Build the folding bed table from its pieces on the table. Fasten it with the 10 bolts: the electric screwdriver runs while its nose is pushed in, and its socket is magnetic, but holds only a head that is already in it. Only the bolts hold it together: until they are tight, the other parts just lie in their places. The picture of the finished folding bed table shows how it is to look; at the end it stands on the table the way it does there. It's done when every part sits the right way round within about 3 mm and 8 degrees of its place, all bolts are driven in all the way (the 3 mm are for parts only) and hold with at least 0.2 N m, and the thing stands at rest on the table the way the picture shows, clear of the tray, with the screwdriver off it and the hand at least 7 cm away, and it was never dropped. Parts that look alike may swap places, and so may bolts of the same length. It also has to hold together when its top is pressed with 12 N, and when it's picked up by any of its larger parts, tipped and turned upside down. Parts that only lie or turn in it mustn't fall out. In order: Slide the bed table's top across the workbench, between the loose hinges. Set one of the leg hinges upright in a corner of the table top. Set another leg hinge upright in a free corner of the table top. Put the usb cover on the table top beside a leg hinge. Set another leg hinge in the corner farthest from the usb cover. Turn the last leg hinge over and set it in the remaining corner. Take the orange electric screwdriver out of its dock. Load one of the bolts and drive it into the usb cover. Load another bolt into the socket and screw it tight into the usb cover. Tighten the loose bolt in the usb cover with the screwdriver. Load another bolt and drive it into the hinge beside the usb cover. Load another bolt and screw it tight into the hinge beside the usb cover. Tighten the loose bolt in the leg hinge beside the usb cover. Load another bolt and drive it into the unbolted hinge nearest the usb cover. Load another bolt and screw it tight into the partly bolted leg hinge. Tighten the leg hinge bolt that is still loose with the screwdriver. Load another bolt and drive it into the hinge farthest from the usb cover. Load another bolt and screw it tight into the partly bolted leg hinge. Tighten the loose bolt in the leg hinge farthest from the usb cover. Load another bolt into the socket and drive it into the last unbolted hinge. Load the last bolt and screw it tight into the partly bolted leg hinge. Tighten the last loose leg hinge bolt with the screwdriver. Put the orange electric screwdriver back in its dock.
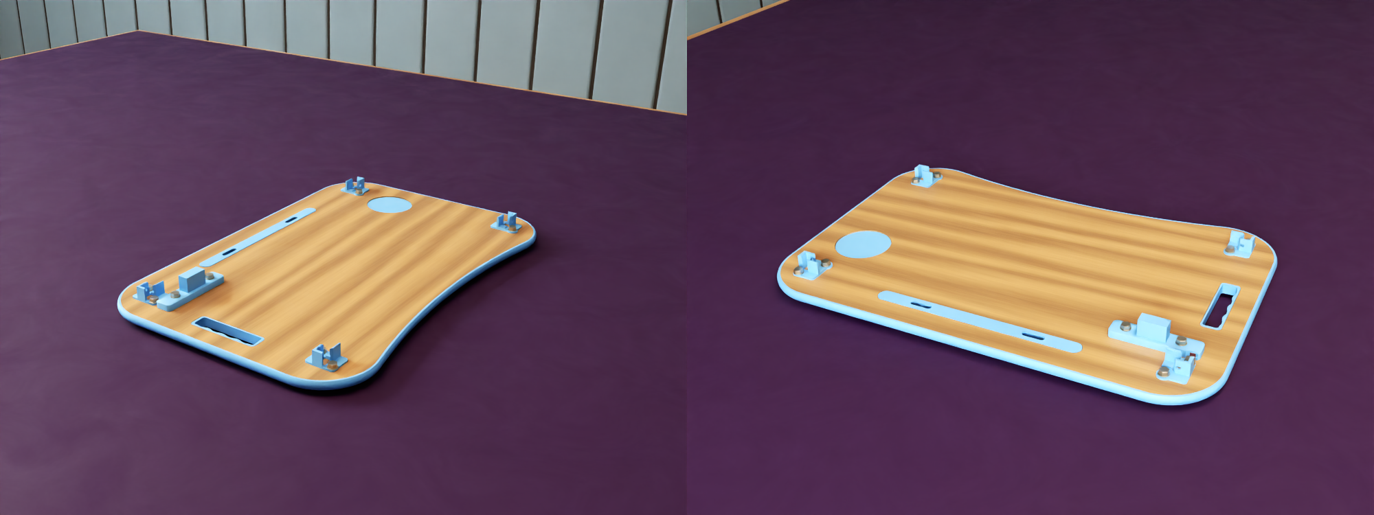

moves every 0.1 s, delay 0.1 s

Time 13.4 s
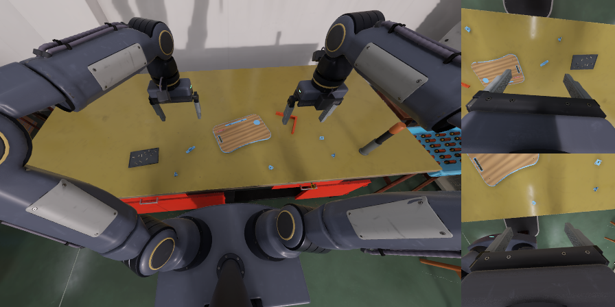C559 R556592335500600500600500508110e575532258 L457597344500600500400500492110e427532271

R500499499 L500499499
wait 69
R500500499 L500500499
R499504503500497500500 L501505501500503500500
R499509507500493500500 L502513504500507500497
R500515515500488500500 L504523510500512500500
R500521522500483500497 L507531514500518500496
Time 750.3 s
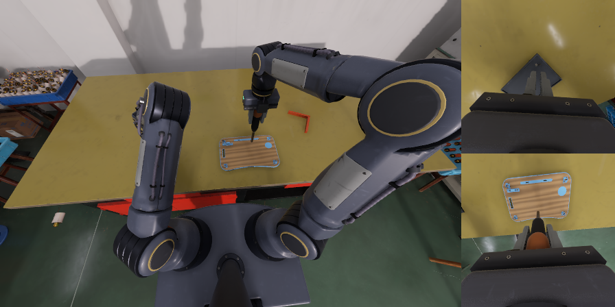C559 R523613353500600500600500508034e555531284 L415670358500600500578500438008e462563318

L500499500500516500500
L501499501500525500500e494497499
L501500502500530500503
L501500501500533500503
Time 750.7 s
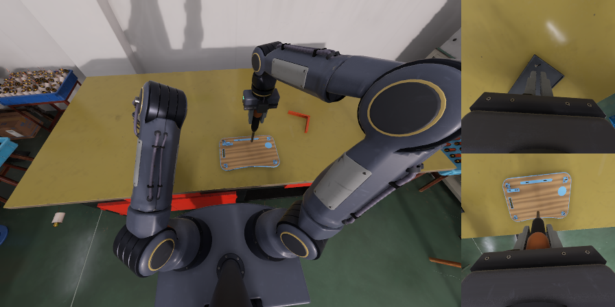C559 R523613353500600500600500508034e555531284 L415670359500600500557500418008e459561317

L501500501500533500503
L501500501500533500503
L502500501500532500496
L502500501500533500500e490496498
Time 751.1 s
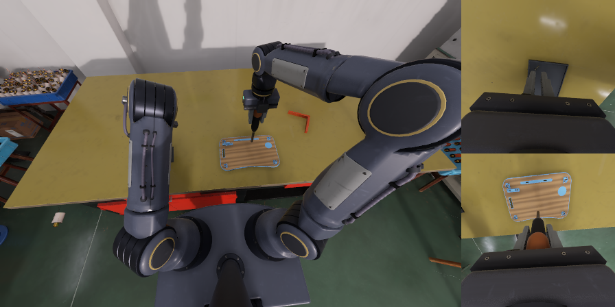C559 R523613353500600500600500508034e555531284 L416670360500600500510500401011e454559316

L502499501500533500500
L501499501500532499500
L501500501500533499500
L502500501500532500500
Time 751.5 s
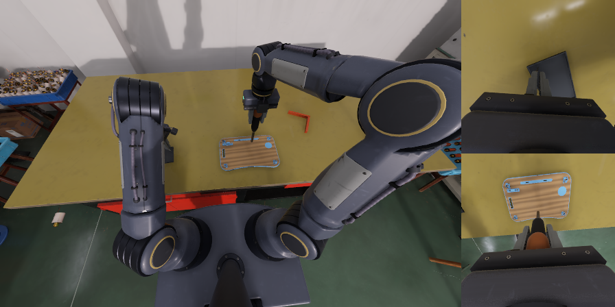C559 R523613353500600500600500508034e555531284 L416670361500600500460500408004e448557315

L502500501500532500500e492499499
L502500501501533500500
L501500501501533500495
L501500500500533500500
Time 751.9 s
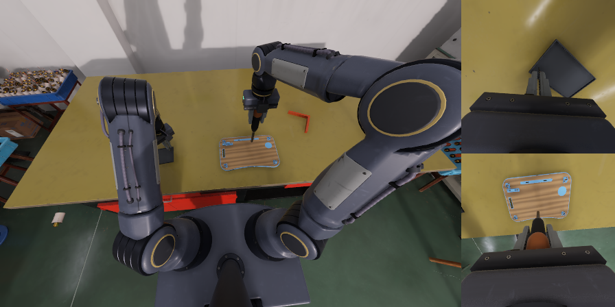C559 R523613353500600500600500508034e555531284 L417671362500600500421501439004e444556314

L502500500500533500500
L502500501500533500500
L502500501500533500500
L502500501500533500500
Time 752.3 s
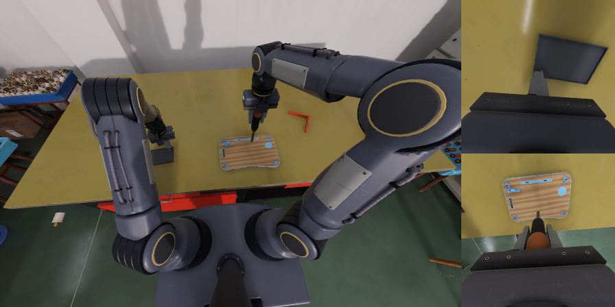C559 R523613353500600500600500508034e555531284 L418671362501600500401500484000e438555313

L501500502500533500500
L501500502500533500500
L501500502500533500500e492502500
L501500501500532500500
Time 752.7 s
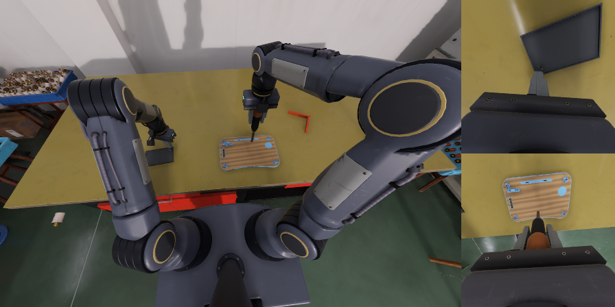C559 R523613353500600500600500508034e555531284 L419671363501600500406501535000e433555312

L502500501500530500500
L501503500500523500500
L501506500500515500500
L501508500501507500500
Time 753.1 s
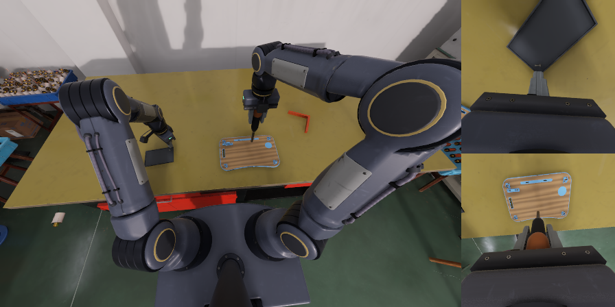C559 R523613353500600500600500508034e555531284 L419673364501600499427501568000e430557312

L500509499
L501507498500500500500
L500504498
L498502498
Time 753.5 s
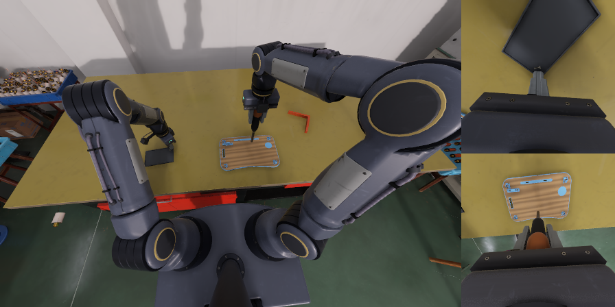C559 R523613353500600500600500508034e555531284 L419676364501600500430501571000e429558313

L496501496
L494500493
L492499491
L491499491
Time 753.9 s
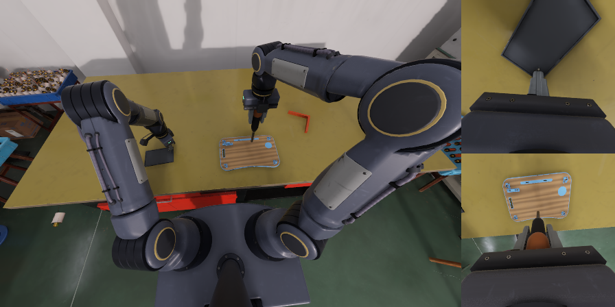C559 R523613353500600500600500508034e555531284 L417677362501600500430501571000e428558312

L492499491
L492499491
L492499492
L495499493
